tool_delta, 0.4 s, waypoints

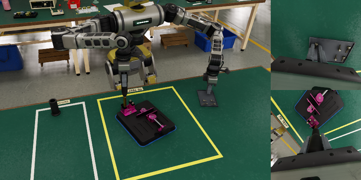R -53 614 890, -1 100 0, 7 0 -100, 34. L 429 824 1095, 1 100 0, -16 0 -99, 12. Base. Camera 841, 0 60 80, 100 0 0

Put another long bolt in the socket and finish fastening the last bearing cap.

R500500505500500500490 L500500503 B500500500
